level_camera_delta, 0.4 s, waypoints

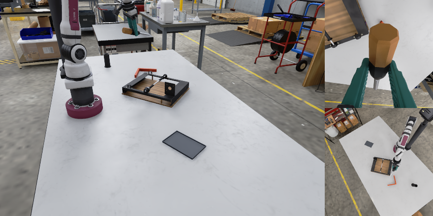R -154 270 1264, 11 94 34, -64 -19 74, 30. Camera 575, 1 52 86, 100 -1 0

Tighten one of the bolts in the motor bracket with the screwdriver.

R554505439469470474470
